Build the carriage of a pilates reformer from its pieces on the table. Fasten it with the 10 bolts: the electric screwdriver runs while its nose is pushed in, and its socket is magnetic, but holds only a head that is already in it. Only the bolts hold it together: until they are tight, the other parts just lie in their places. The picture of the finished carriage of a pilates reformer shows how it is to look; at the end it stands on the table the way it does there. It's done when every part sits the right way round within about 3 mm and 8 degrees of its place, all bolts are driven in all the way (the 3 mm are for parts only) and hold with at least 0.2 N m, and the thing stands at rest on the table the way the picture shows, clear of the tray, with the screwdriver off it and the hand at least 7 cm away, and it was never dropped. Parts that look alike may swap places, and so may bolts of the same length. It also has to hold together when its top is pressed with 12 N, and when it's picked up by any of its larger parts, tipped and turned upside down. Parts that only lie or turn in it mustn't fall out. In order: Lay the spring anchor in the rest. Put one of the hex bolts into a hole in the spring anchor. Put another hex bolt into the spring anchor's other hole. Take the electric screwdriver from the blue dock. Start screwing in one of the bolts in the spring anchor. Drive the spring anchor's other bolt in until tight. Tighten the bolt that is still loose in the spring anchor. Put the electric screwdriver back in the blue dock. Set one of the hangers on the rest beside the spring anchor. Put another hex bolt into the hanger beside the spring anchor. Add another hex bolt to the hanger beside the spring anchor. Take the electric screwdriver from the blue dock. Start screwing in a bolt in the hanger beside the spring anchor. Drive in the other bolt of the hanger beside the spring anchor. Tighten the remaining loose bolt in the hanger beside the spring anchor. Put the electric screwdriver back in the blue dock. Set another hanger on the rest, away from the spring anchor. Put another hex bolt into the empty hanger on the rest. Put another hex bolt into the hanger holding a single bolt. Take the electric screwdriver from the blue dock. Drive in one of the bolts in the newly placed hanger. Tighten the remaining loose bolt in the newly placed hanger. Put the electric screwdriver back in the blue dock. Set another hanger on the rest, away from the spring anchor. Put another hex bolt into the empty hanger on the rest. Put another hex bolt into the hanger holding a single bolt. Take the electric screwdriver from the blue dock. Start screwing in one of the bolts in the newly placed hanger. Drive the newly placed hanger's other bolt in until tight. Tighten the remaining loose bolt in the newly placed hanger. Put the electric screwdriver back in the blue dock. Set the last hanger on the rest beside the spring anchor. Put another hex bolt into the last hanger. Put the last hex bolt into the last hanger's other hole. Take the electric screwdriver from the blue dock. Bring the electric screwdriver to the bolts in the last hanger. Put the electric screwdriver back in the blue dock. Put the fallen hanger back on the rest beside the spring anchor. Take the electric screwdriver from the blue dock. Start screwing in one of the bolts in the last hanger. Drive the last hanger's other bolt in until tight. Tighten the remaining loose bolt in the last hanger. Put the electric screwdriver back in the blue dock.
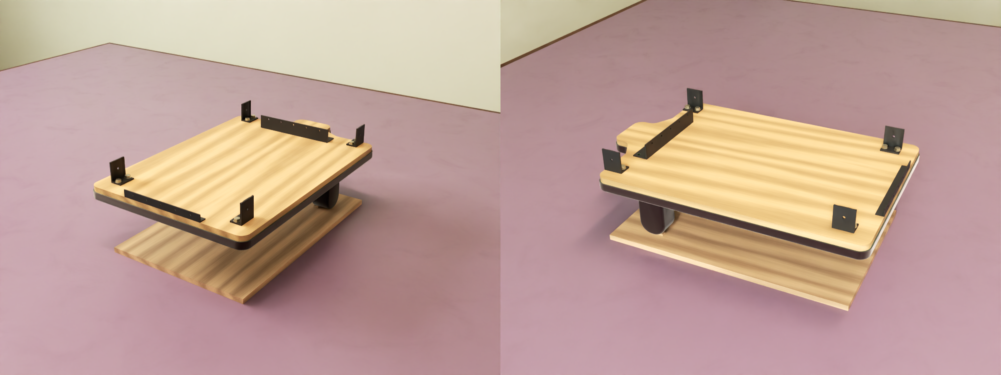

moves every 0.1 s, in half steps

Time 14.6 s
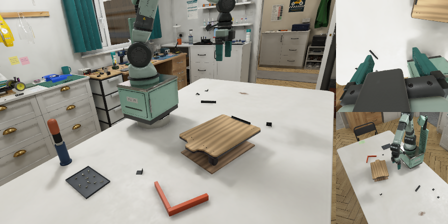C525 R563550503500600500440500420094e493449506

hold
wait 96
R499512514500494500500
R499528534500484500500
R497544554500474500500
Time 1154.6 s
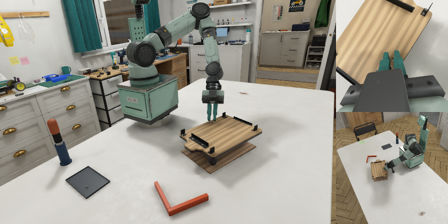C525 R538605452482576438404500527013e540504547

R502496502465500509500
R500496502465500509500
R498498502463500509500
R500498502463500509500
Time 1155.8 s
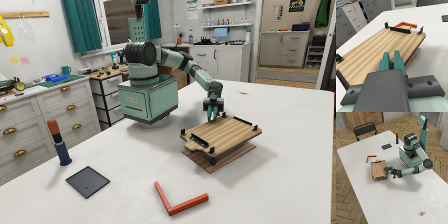C525 R539604453474523406404500527013e519562576

hold
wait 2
R500502500
R500506500
R500508500
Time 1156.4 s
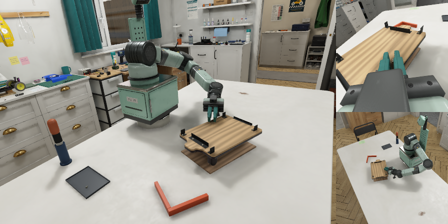C525 R539605453474523406404500527013e519562575

R500508500
hold
hold
R500502500500500500487
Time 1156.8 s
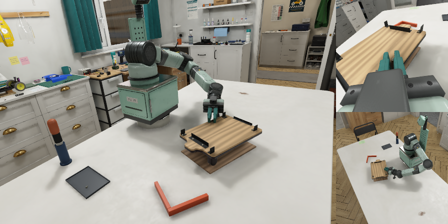C525 R539606453474523406404500527013e519563575

hold
hold
hold
hold
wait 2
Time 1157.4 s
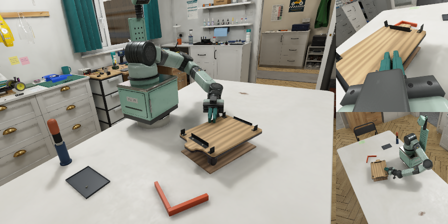C525 R539606453474523406404500527006e519563575

hold
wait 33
R500482498502502500500
R498454496504506498500
R495440487510514497500
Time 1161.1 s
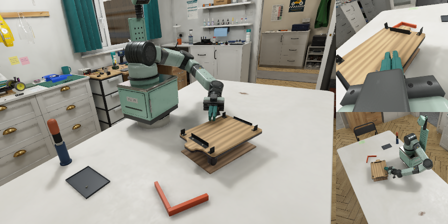C525 R539602452472525407404500529006e521559575

R492446475517522494500
R491458469519528492500
R491468467519530492500
R491478467519530492500
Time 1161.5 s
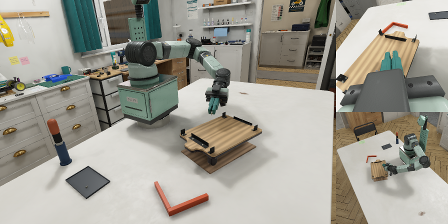C525 R537592447458538418411500546006e534541566

R489486465519530490500
R489492467517530488500
R491494467517530486500
R491496467517530486500
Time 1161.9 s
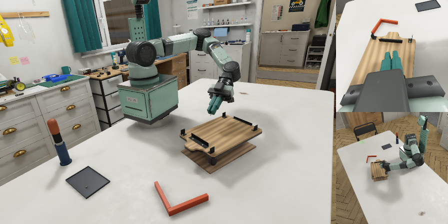C525 R535590441446550432422500562006e545529550

R489498469517530486500
R489502469516530483500
R489504469514530481500
R491506471514528483500
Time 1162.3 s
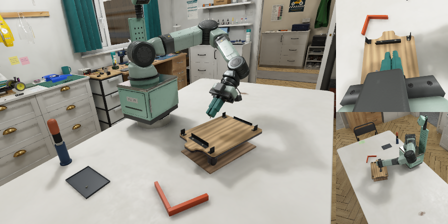C525 R532590433440566454440500580006e550519533

R491504471512528483500
R489504471512530481500
R491506473510530479500
R489508471510530479500
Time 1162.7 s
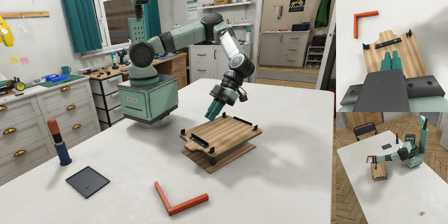C525 R530591427442577473458500591006e552513517

R491510469508530479500
R491510469508530479500
R493510471506530478500
R491512473506530478500
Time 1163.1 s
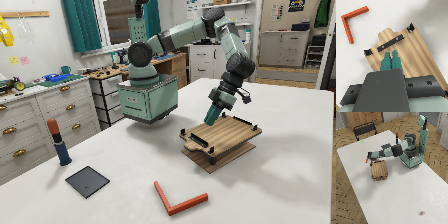C525 R528593421451586489479500598006e551509501

R493512473504528478500
R491512471502530478500
R489512471500530478500
R491512473500530478500
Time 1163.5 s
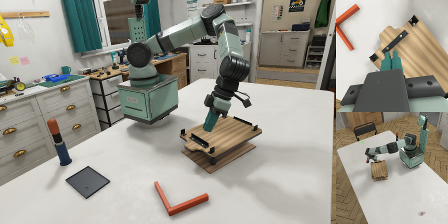C525 R526596415464593500501500600006e548505488

R493512473498530478500
R493514471498530478500
R495514471496528478500
R495514471494530477500
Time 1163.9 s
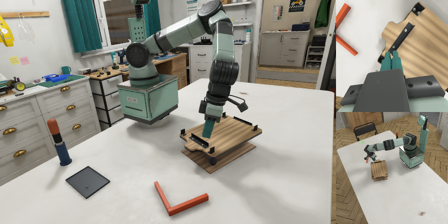C525 R525599409480598505522500597006e544503478

R495516473494530477500e485496466
R494516477494528479500
R494516477492526483500
R496512480493522485500
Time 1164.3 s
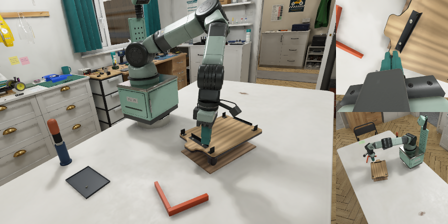C525 R523602404495600502542500591006e541502471

R497508486495514489500
R497504490497508494500
hold
hold
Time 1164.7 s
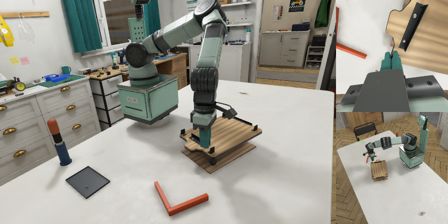C525 R523603401501600500549500587006e540501469

hold
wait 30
R502504500
R504512498
R504516498500500502500
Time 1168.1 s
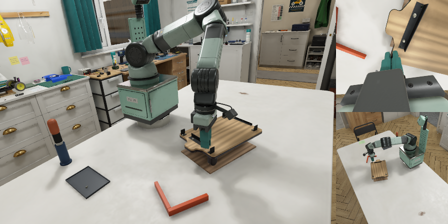C525 R523604401500600500549500587006e540502468

R502514498
R502512500
R500508500
R500506500
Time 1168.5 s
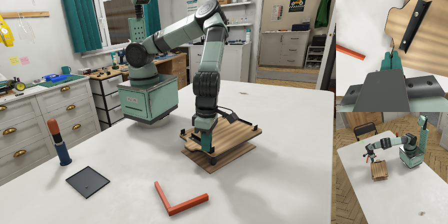C525 R524607401500600500549500587006e541504468

hold
hold
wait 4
R500500500498500500500
R500502500498500502500
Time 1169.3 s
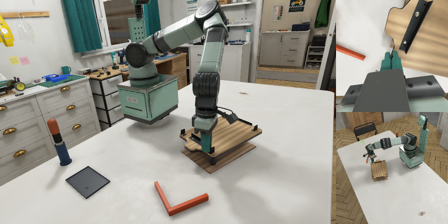C525 R524607401499600499549501587006e541504468

R502504500
R500504500
R500504500
R500506500
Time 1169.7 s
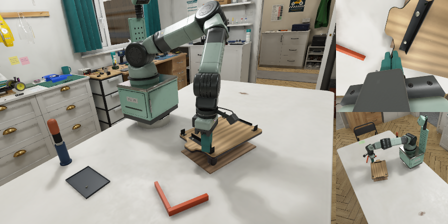C525 R524608401499600499549502587006e541504468

hold
hold
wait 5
R500500500
R500498500
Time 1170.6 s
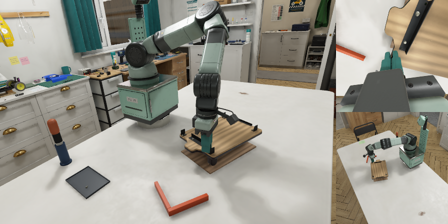C525 R524608401499600499549502587006e541505468

R500496500
R500494500
R500494500
hold
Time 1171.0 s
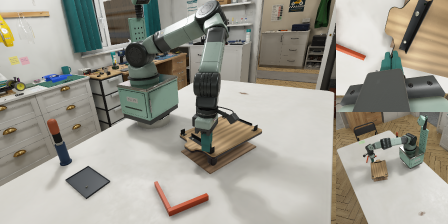C525 R524607401499600499549502587006e541504468

hold
hold
Re487480491
hold
hold
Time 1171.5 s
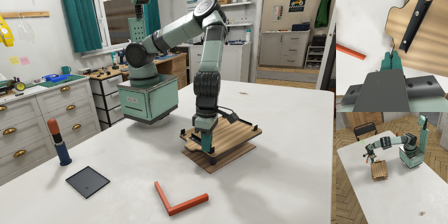C525 R524607401499600499549502587006e539501467

hold
hold
R500500500502500498500
hold
R500500498
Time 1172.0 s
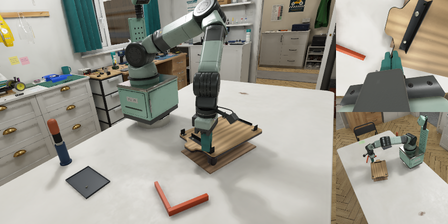C525 R524607401500600500549500587006e539501467

hold
hold
hold
Re493490493
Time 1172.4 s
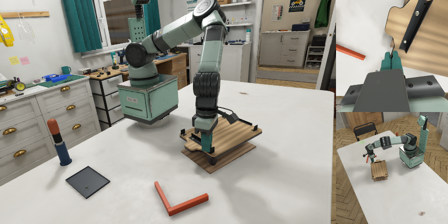C525 R524607401500600500549500587006e539502466

R500502500500500502500
R500502500502500504500
R500504500501500506500
R500504500
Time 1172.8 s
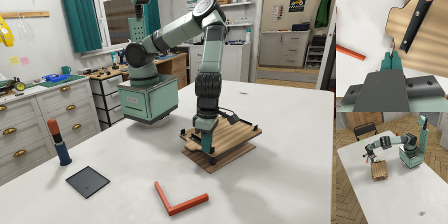C525 R524607401497600501549501587006e539502466

hold
R500504500
hold
R500502500
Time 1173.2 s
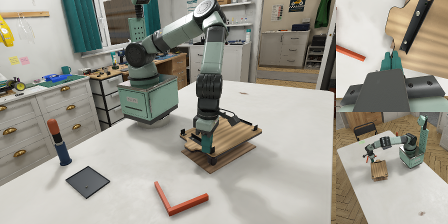C525 R524608401497600501549501587006e539502466

hold
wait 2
Re483478488
hold
hold
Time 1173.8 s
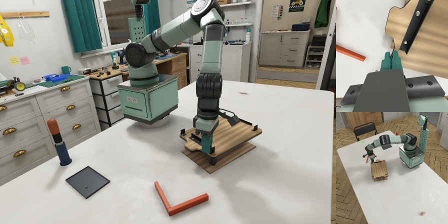C525 R524608401497600500549501587006e537500464

R498502502
hold
R500502500500500500514
R500502500500500500505
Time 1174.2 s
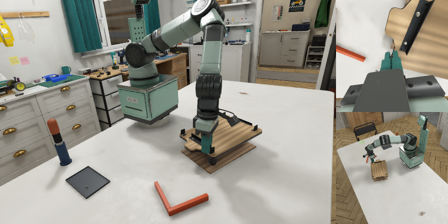C525 R524608401497600500549501587006e537500464

hold
hold
R500498500
R500492500
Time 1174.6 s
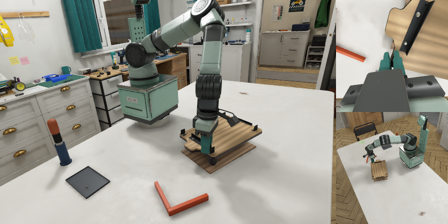C525 R523608401497600501549501587011e537500464

R500484500
R500470500
R498462502
R498474502
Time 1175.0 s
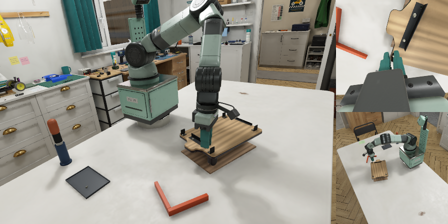C525 R523602401497600500549501587011e536496466

hold
R500500500
hold
Re473472483
hold
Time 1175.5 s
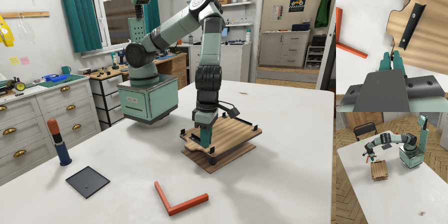C525 R523602402496600501549501587011e534494465

hold
hold
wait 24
R498500500
R476500498502506502500
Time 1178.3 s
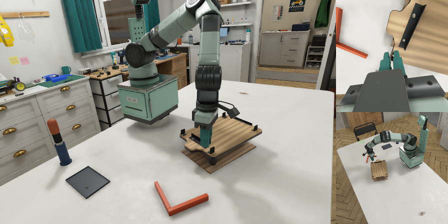C525 R523602401496600501549501587011e532492464

R448500493502514504504
R423506491503524506500
R406514491507528509500
R396516492509530509497
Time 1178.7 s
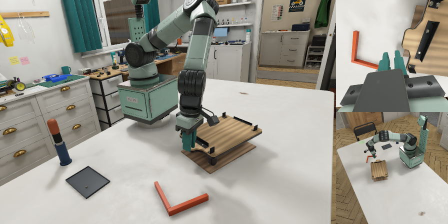C525 R506604400492600505563501577015e529493459

R396514492507532509500
R392514492507532509500
R394518492509532509500
R393520488509532507500
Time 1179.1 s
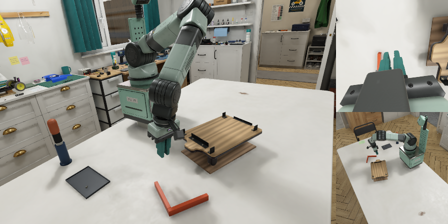C525 R486606398489599513578501563012e523498448

R397520488509530507500
R395520488509530507500
R397520488510530505500
R399520486510532505500e443550440
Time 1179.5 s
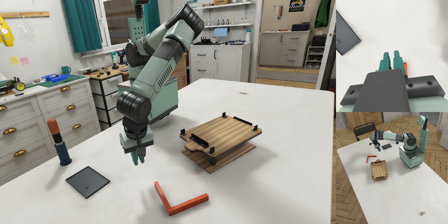C525 R461611396489597524591500541012e512506435

R399522486512532505500
R397524488512530503500
R395524488510530503500
R397526488510530503500
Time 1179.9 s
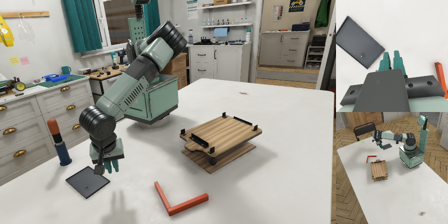C525 R442616394492594533598500522012e496517423

R399528488510530503500
R403530489510530501500
R419530490508526501500
R436528494506518501500
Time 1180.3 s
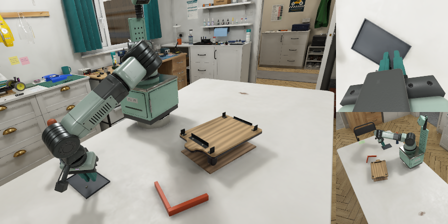C525 R422622392499591541600500501012e476529416

R460524496504510500500
R480516498502506500500
R492508497
hold
